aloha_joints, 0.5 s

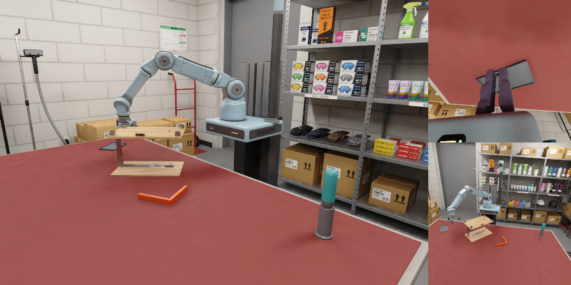R joints 29 63 -10 79 -2 42 17, 554 -369 74, -1 -8 -100, 94 35 -3, 7. Torso joints 589. Base. Camera 1221 1089 450, -66 -71 -26, -73 68 1
[0.514, 1.093, -0.183, 1.387, -0.034, 0.737, 0.296, 0.09, 0.589, 0.000, 0.000, 0.000]

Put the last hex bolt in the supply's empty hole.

[0.340, 0.952, -0.189, 1.459, -0.312, 0.923, 0.014, 0.11, 0.589, 0.000, 0.000, 0.000]
